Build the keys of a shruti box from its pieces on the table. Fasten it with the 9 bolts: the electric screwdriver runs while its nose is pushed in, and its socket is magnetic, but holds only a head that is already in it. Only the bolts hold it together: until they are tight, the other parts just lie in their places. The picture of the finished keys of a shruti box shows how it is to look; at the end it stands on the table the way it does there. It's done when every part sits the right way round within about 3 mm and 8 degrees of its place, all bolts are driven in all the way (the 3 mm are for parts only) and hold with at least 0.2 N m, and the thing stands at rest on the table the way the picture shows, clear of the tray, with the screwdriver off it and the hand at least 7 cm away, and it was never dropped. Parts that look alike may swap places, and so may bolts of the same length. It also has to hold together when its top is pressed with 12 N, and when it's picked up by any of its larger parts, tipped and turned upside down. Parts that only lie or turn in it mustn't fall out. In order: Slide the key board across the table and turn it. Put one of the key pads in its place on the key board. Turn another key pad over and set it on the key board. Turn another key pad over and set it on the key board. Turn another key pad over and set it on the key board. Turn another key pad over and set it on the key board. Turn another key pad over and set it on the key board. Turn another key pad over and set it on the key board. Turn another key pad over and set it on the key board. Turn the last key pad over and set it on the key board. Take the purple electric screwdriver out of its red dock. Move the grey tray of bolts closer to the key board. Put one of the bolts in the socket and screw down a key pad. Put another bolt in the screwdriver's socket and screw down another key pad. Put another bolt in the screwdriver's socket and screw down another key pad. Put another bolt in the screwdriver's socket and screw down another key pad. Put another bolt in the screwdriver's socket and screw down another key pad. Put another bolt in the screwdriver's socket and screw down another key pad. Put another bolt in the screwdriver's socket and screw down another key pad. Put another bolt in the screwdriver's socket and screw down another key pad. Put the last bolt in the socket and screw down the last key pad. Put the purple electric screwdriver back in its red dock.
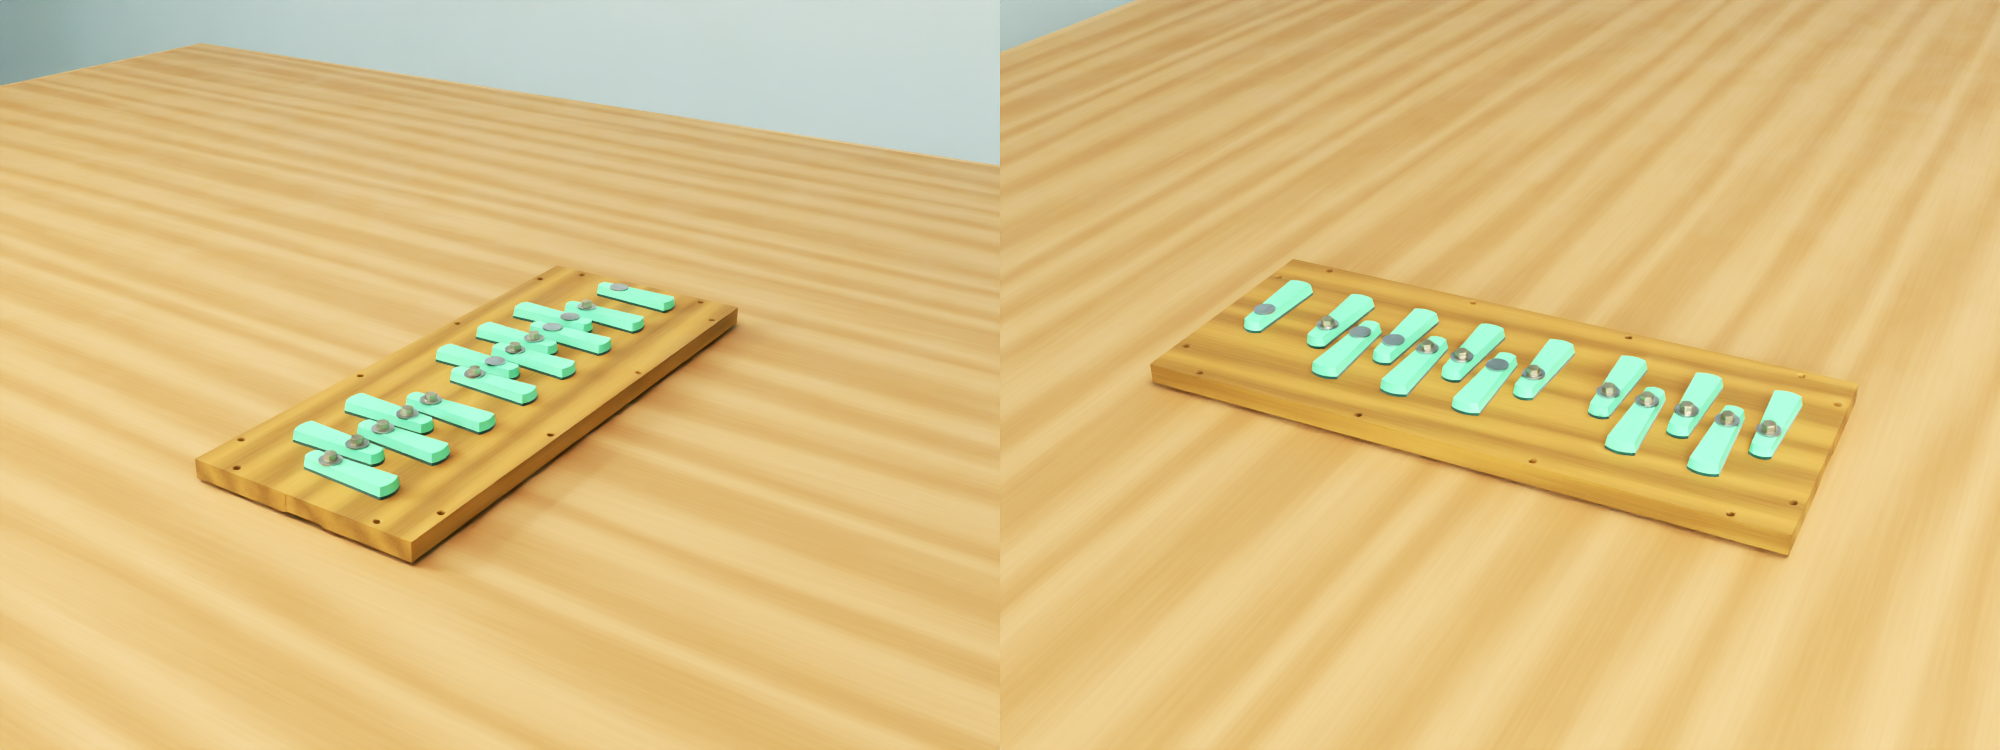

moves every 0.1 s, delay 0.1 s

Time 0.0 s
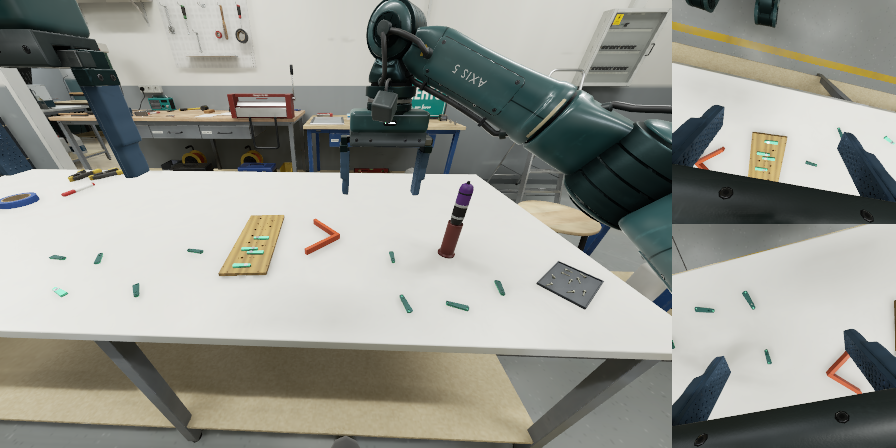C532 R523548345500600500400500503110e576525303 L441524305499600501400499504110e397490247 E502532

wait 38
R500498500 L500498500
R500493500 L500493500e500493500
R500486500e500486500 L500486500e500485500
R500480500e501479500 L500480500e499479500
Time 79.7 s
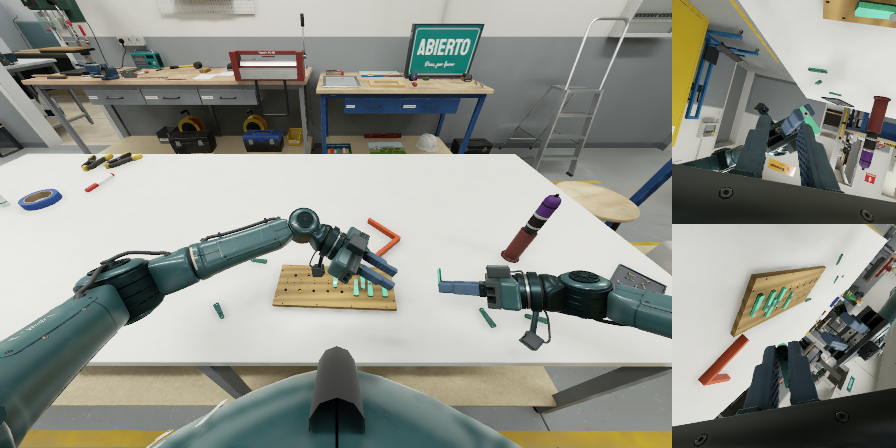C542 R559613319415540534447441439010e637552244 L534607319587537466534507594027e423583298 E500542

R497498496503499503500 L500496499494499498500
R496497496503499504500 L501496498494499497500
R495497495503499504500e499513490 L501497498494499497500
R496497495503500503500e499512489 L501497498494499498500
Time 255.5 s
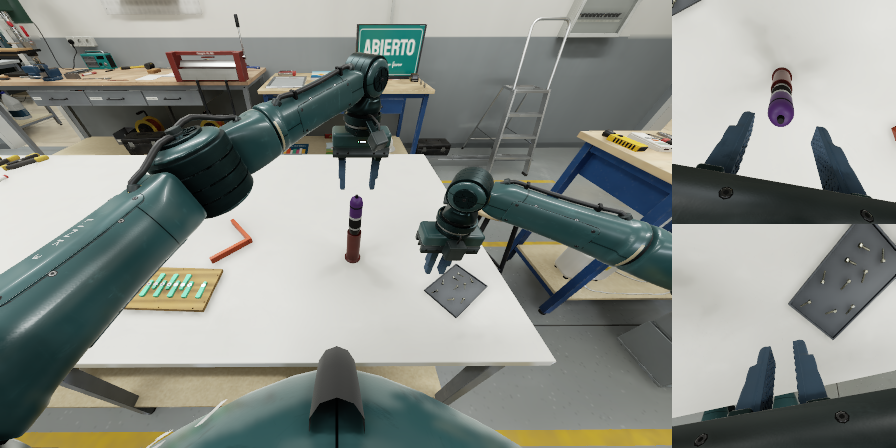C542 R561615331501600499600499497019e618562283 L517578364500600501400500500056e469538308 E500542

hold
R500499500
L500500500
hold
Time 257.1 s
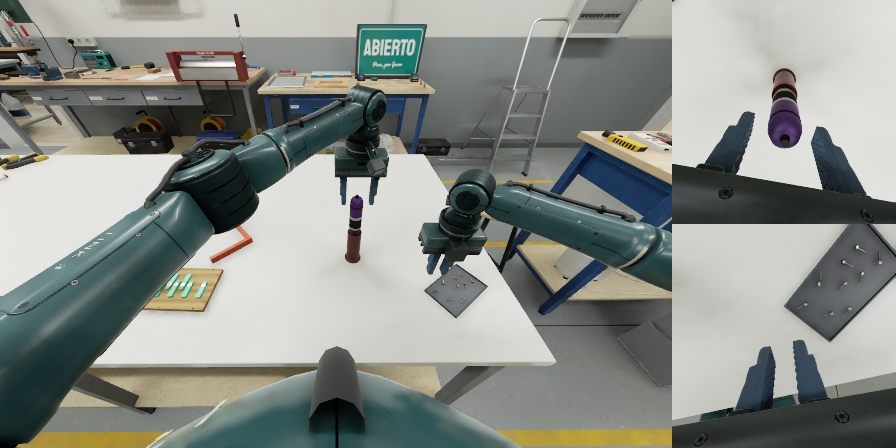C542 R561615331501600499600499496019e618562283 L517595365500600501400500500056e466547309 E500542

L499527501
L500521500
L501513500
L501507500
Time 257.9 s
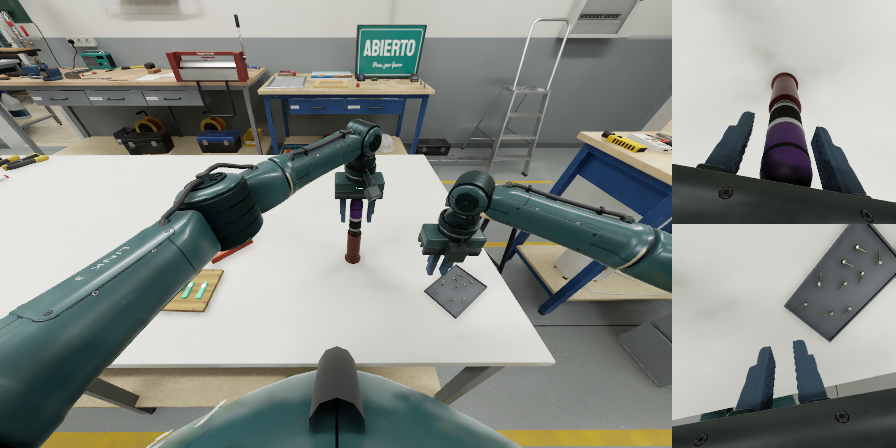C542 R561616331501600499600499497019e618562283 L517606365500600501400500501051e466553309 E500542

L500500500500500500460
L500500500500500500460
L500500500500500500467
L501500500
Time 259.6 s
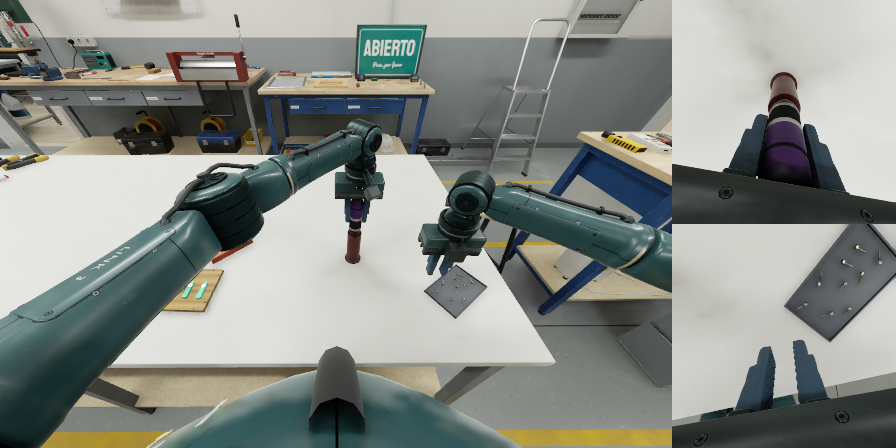C542 R562616331501600499600499496019e618562283 L517605365499600501400499501033e467552308 E500542

R502501500500509500540 L501494500
R504501500500518500540 L501487499
R506502501500529500540 L500480499
R508503502500536500540 L498474500
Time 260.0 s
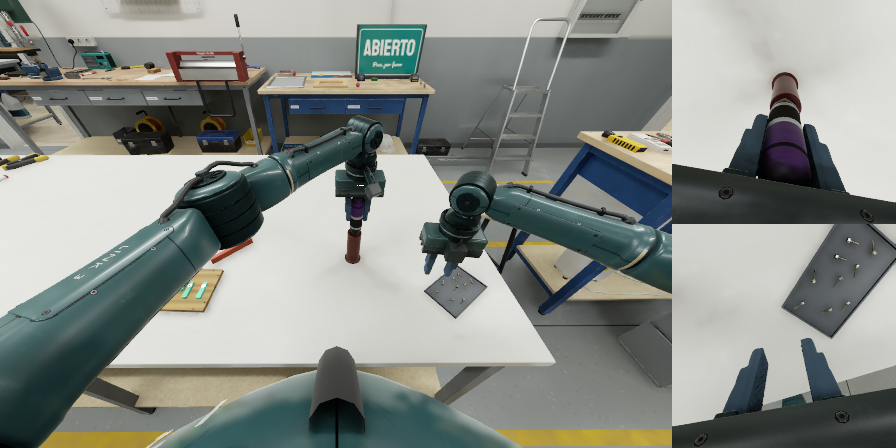C542 R563617331501600499597499476042e619563282 L517602364500600501400500501033e466550309 E500542

R509503502500540500540 L498471500
R509503502500541499540 L499470500
R509504502500542499540 L500470499
R509504501501542500536 L501471499
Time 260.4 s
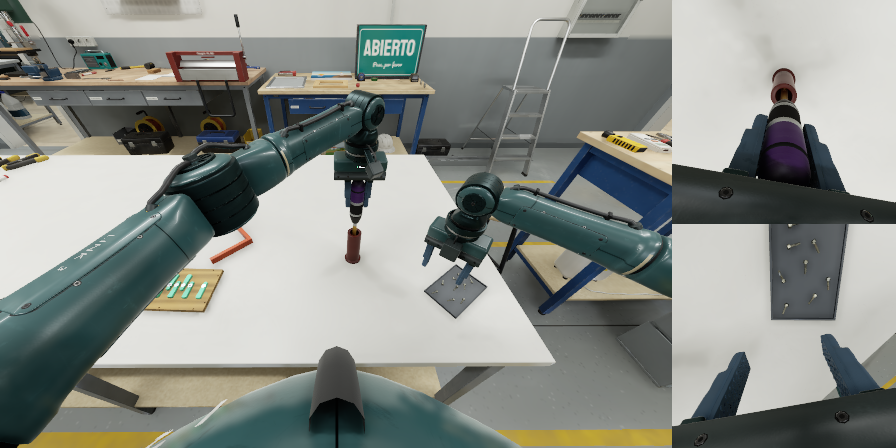C542 R566618332501600499565499424078e620565280 L517589365500600501400500501033e466544309 E500542

R509503501501542500500 L500473500
R508503502500541500500e502499497 L500478501
R508503502500541500500 L500485501
R508503501500542500500 L500491500
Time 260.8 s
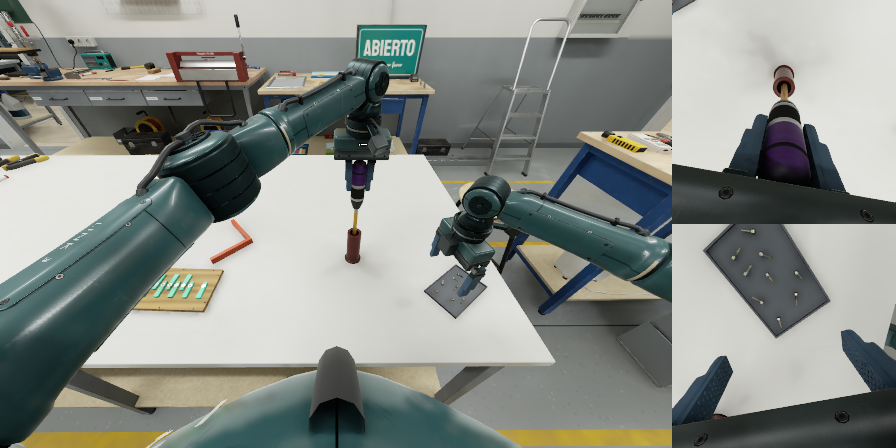C542 R570620333500600499507499400110e621565277 L517579365500600501400500500033e469538308 E500542

R509503501500542499500
R509503502500542499500 L500498500
R508503501500542500500
R508503501500541500500
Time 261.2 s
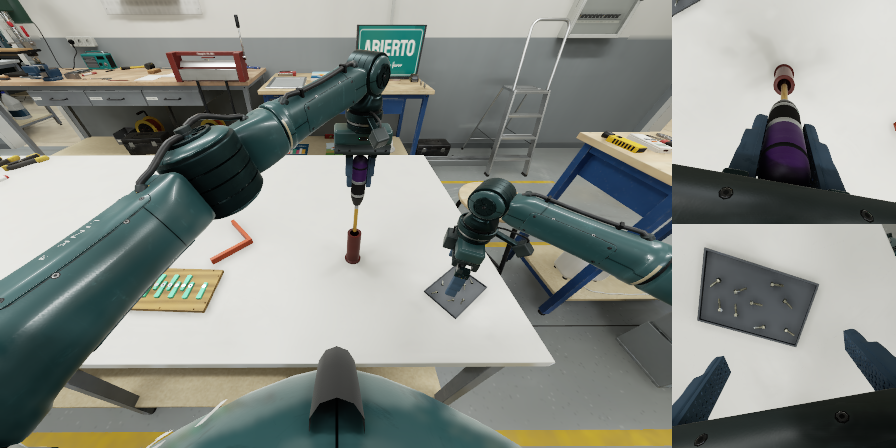C542 R574621333501600499445500416110e622567276 L517578365500600501400500501033e469538308 E500542

R509503502500541500500
R509503503500542500500
R509503502500542500500e503499497
R508503502501541500500
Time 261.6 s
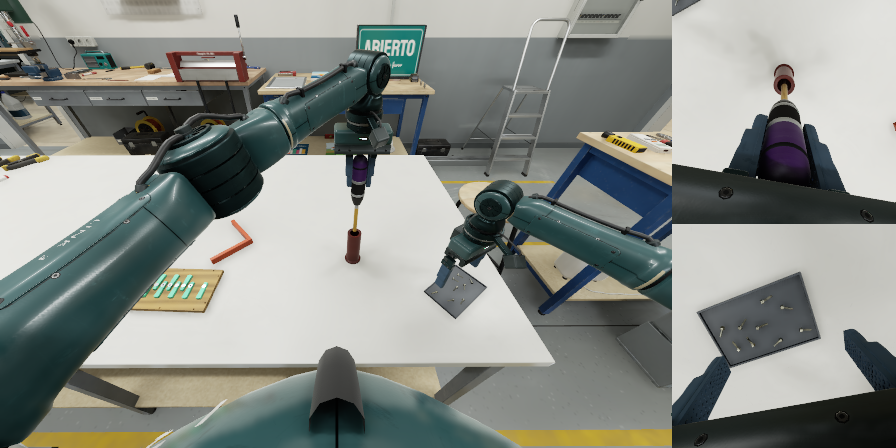C542 R578623334500600499406500466110e623568274 L517578365500600501400500501033e469538308 E500542

R508503502501541500500
R509503501500542500500
R509503501500542500500
R509503502500541500500
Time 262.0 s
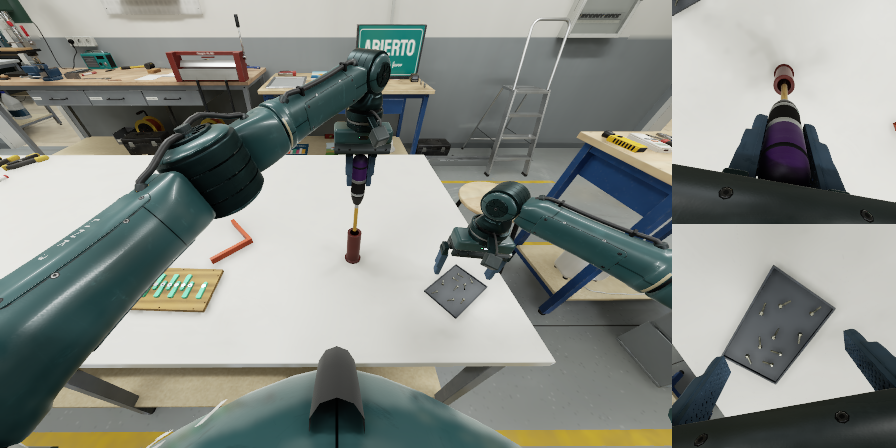C542 R582624335500600500404500529110e624569272 L517578365500600501400500501033e469538308 E500542

R509503502500539500500
R508502501500534500500
R505501500500524500500
R502501500500514500500
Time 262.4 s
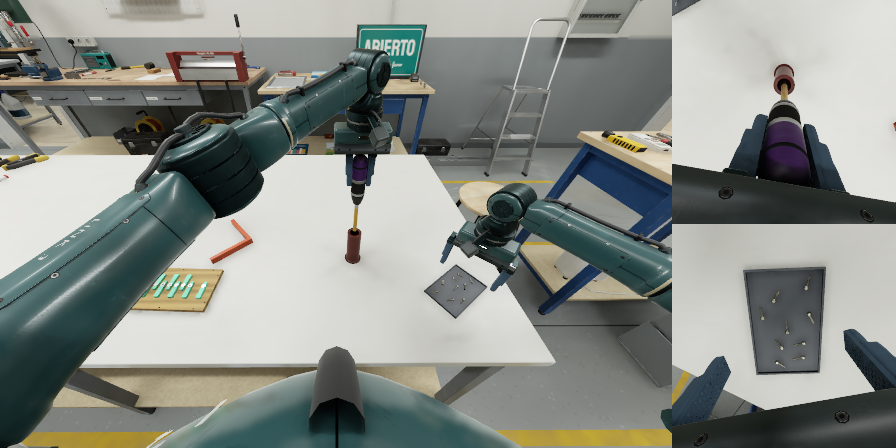C542 R585625336500600500434500575110e624570271 L517578365500600501400500501033e469538308 E500542

R501500500500506500500
R500500500
hold
hold
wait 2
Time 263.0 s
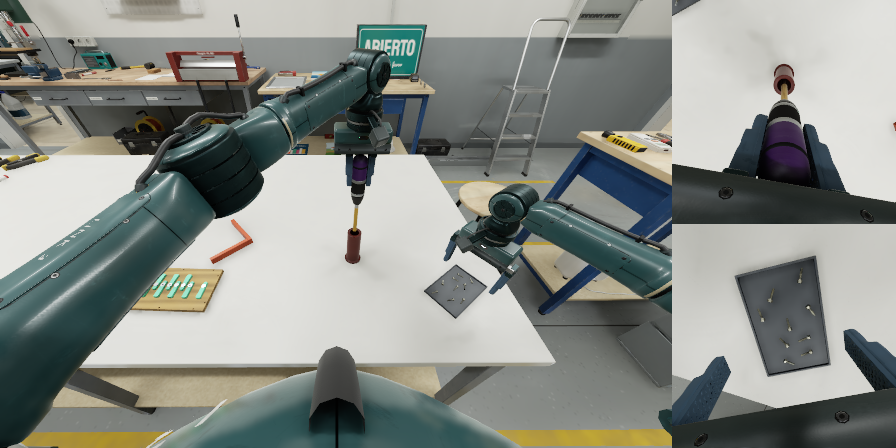C542 R586625336500600500440500580110e624570271 L517578365500600501400500501033e469538308 E500542

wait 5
R500502500
R499507500
R499515501
R498524501e497505502
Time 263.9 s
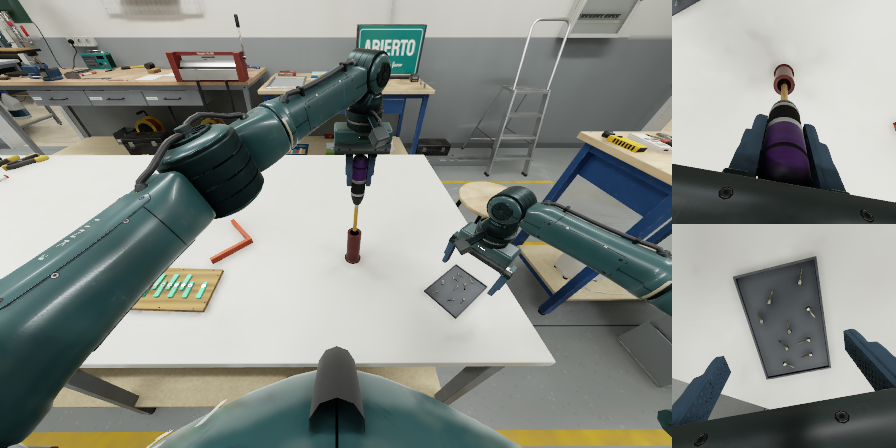C542 R585628336500600500440500580110e623571271 L517578365500600501400500500033e469538308 E500542

R497527501
R498525502
R499521501
R500517500
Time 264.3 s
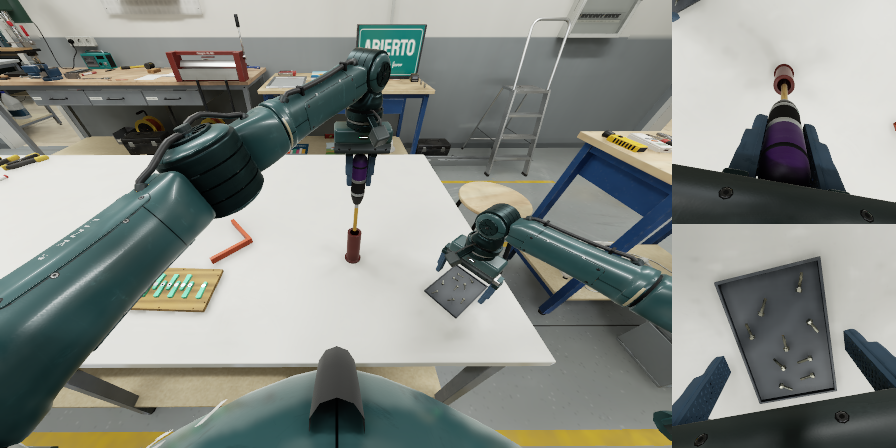C542 R584640337500600500440500580110e621575272 L517577365500600501400500500033e469538308 E500542

R500512499
R499507500
R499503500
hold
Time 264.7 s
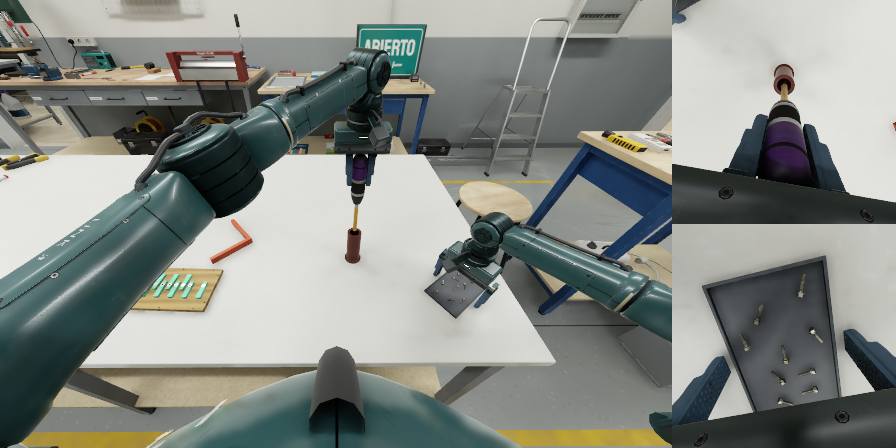C542 R584643336500600500440500580110e621576272 L517577365500600501400500501033e469538308 E500542

hold
R501500500500501500460
R500500500500501500460
R500500500500500500460
R499500500500499500460
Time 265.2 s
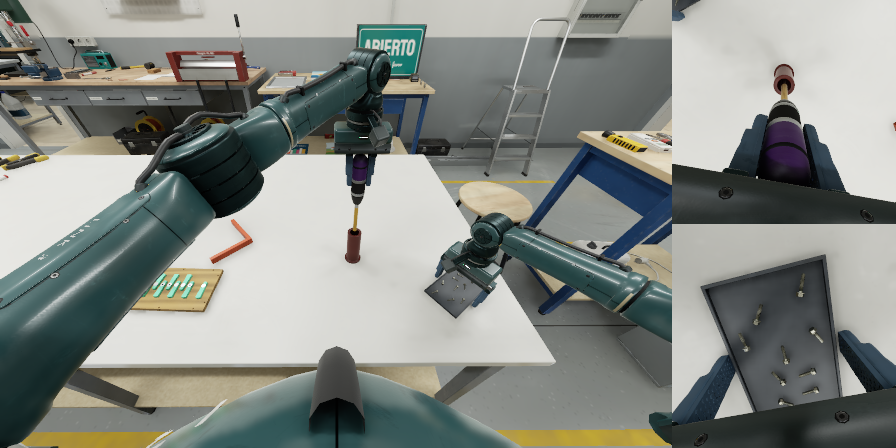C542 R584643336500600500441500581096e621576272 L517577365500600501400500501033e469538308 E500542

R499500500500499500490
R499500500500499500490
R500500500500499500490
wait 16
R499498500 L500496499
R499494500 L500488499
R500486500 L501479500
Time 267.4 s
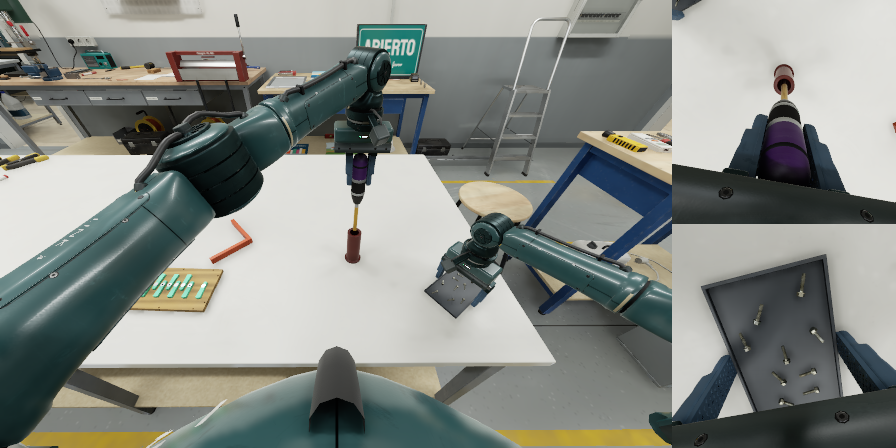C542 R584643336500600499440501580096e621576272 L517575364500600501400500500033e470536307 E500542

R501474499 L501475499
R503463496501501500500 L501479498
R505457490 L500488499
R507455485
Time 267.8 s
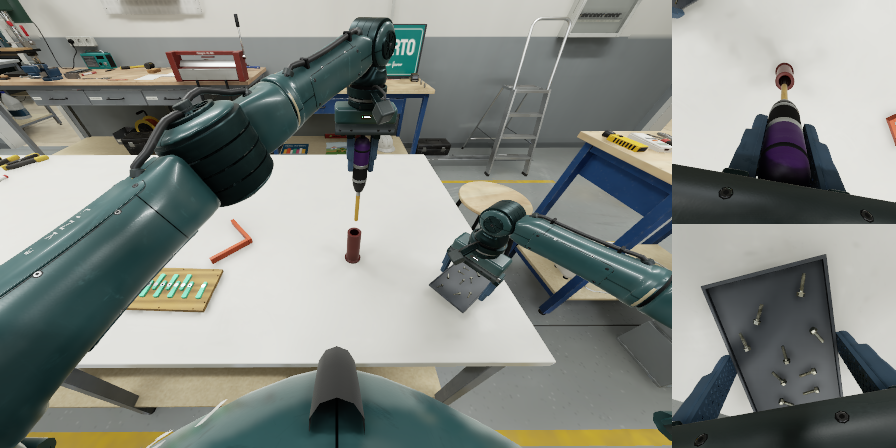C542 R586630334500600500441500581096e624571269 L517568364500600501400500500033e474531305 E500542

R508455482
R507458481
R505468485
R503479491
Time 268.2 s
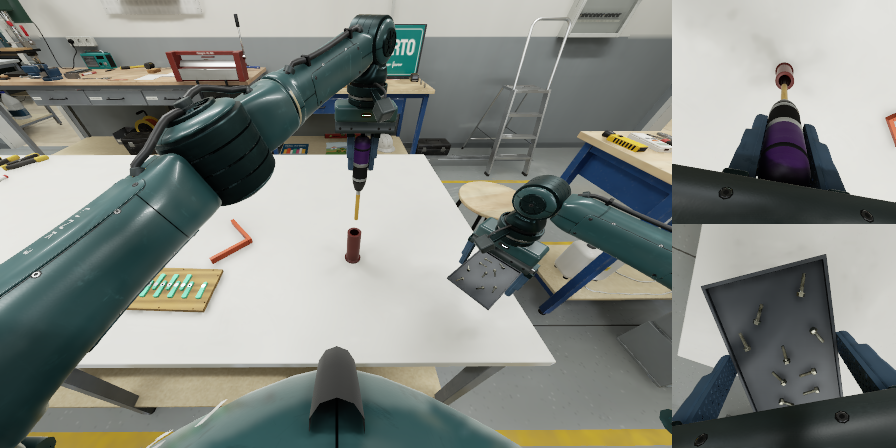C542 R589613327500600500441500581096e630564264 L517567364500600501400500501033e474531305 E500542

R502489496 L500499500
hold
hold
hold
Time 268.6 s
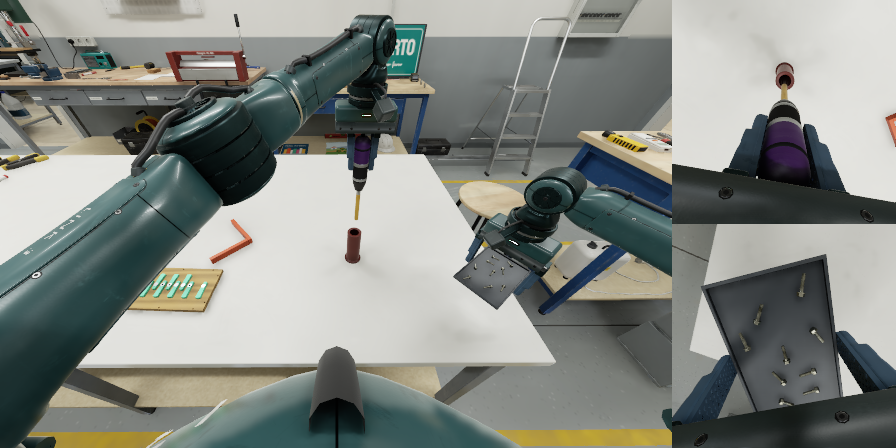C542 R589611325500600500441500581096e630563263 L517568364500600501400500500033e475531304 E500542

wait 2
B500503500
B500506500
B500509500
B500511500
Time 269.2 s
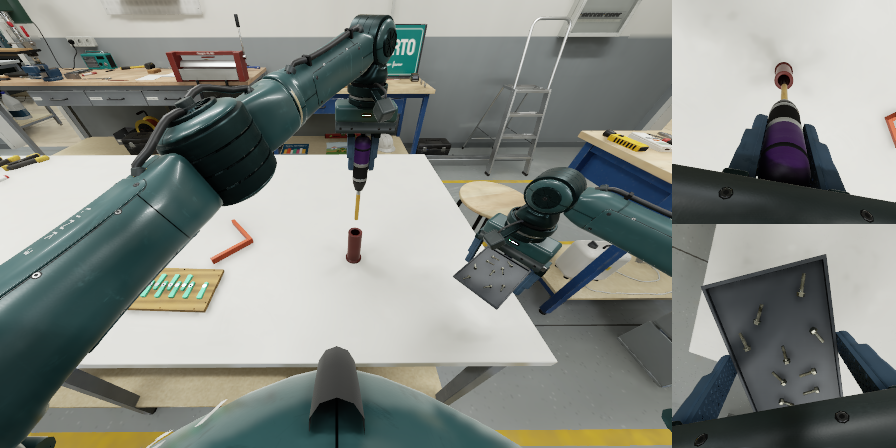C542 R589611326500600500441500581096e630563263 L517568364499600501400499500033e475531304 E500542

B500514500
B500517500
B500520500
B500522500
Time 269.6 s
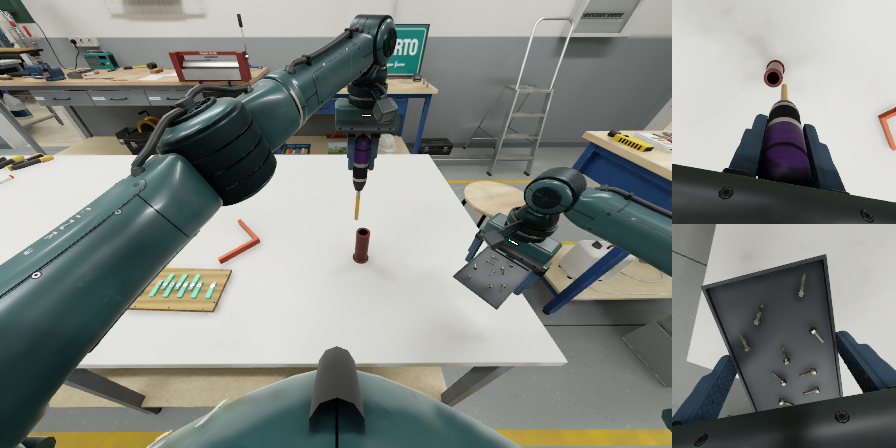C542 R589611326500600500441500581096e630563263 L517568364499600501400499500033e475531304 E500542

B500524500
B500526500
B500529500
B500531500
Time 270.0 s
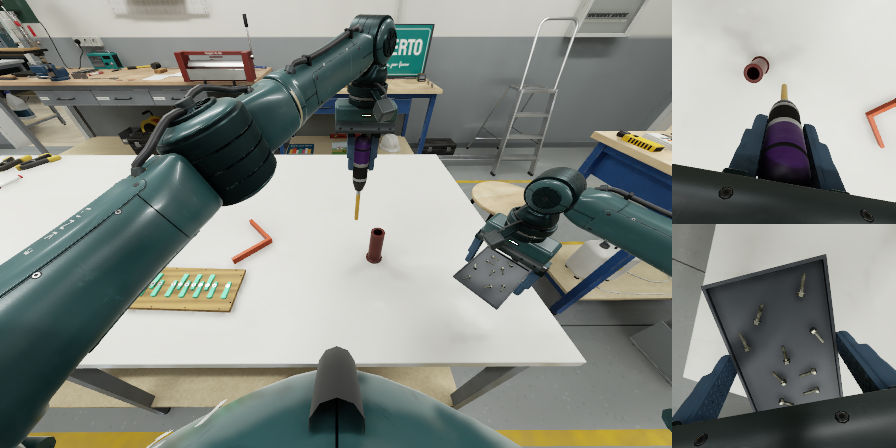C542 R589612326500600500441500581096e628563263 L517568364499600501400499500033e473531304 E500542

B500532500
B500533500
B500535500
B500537500
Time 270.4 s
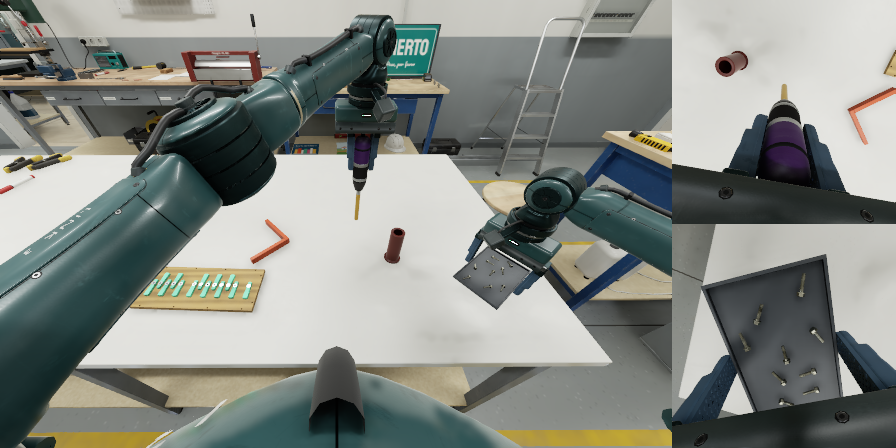C542 R589612326500600500441500581096e628563263 L517568364499600501400499500033e473531304 E500542

B500537500
B500538500
B500538500
B500539499
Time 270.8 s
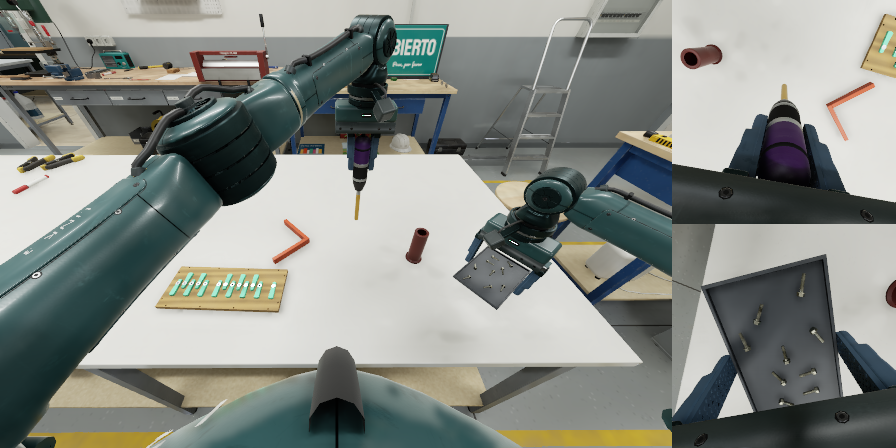C542 R589612326500600500441500581096e628563263 L517568364499600501400499500033e472531304 E500542

B500539499
B500539500
B500538500
B500537500
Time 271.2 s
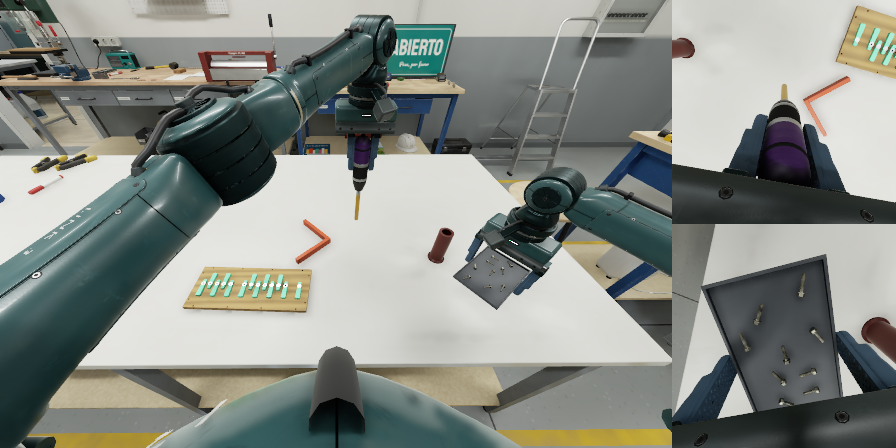C542 R589611326500600500441500581096e628563263 L517568364500600501400500500033e473531304 E500542

B500537500
B500536500
B500535500
B500533500
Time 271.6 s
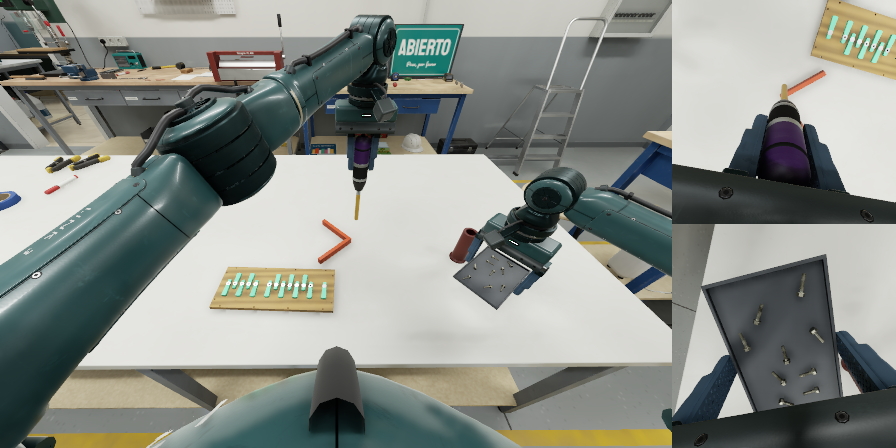C542 R589611326500600500441500581096e628563263 L517568364500600501400500500033e473531304 E500542

B500531500
B500530500
B500528500
B500526500
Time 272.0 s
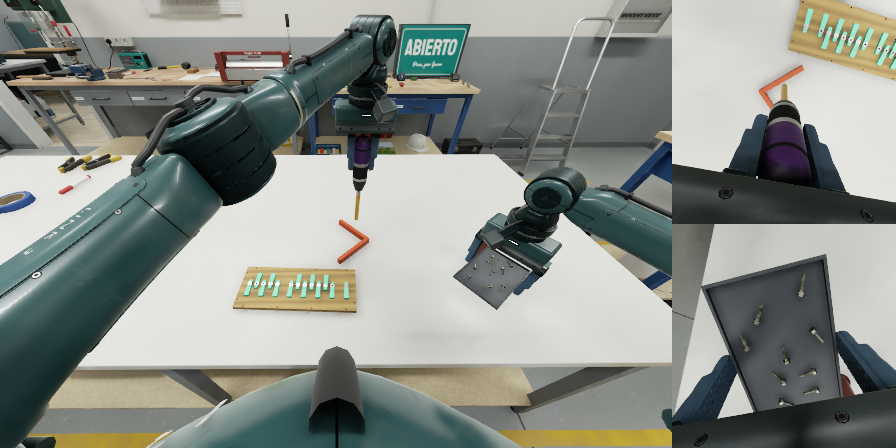C542 R589611326500600500441500581096e629563263 L517568364500600501400500500033e473531304 E500542

B500524500
B500522500
B500519500
B500516500
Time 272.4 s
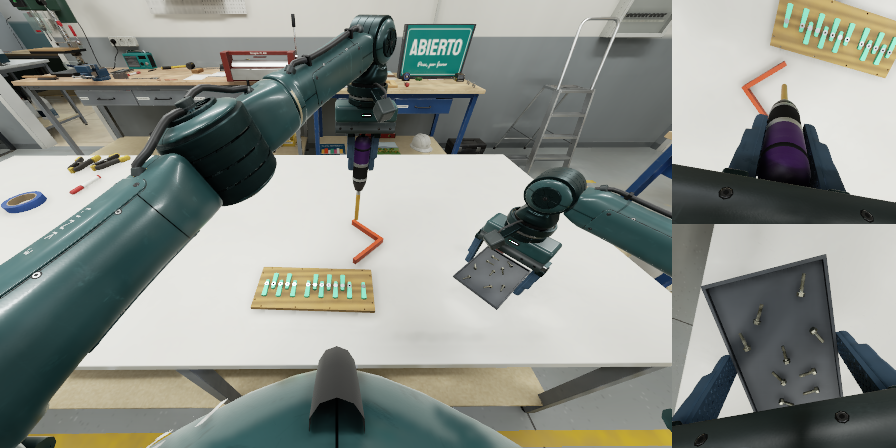C542 R589611326500600500441500581096e629563263 L517568364500600501400500500033e474531304 E500542

B500513500
B500511500
B500508500
B500505500
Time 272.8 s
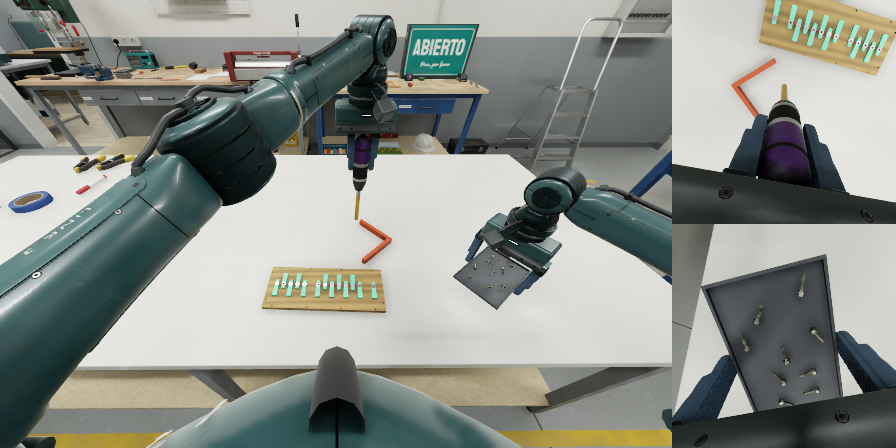C542 R589611326500600500441500581096e630563263 L517568364500600501400500500033e475531304 E500542

hold
hold
hold
hold
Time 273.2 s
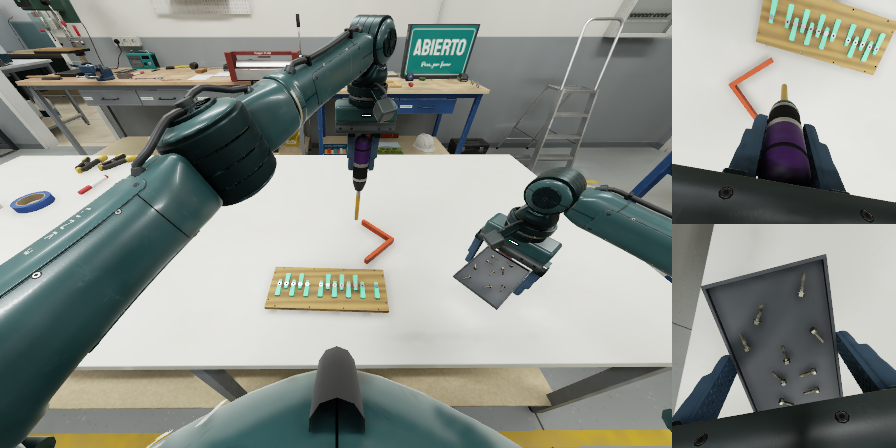C542 R589611326500600500441500581096e630563263 L517568364500600501400500500033e475531304 E500542

hold
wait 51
R499498500 L498499499
R498502502500498500500 L493501496
R497508504500496500500 L485503492
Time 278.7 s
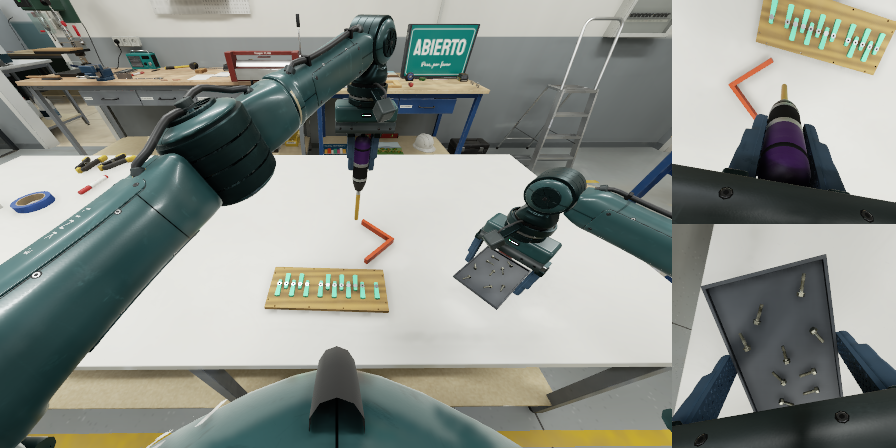C542 R589612326500600500441500580096e630563263 L517568364499600501400499500033e471532306 E500542

R496515508500493500500 L475505488
R495520510500492500500 L468506484e446515511
R494523512500490500500 L463507481500500500500e440507506
R494524513501489499500e490511511 L459508478e438497500
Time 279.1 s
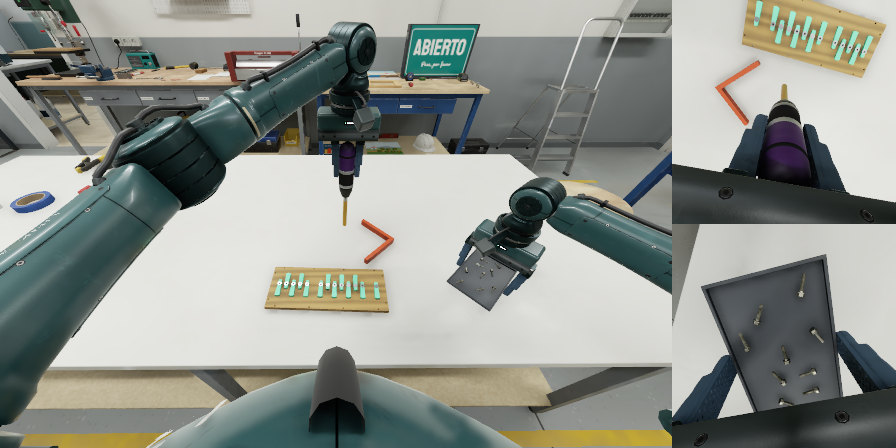C542 R587621330500600499432500573096e627567267 L505571359500600502400500500033e447538311 E500542

R493525513501490500500 L457508477e442495494
R493525511500491500500 L458509477
R496519508500494500500 L459507478
R497517503500497500500 L458508478e454507486
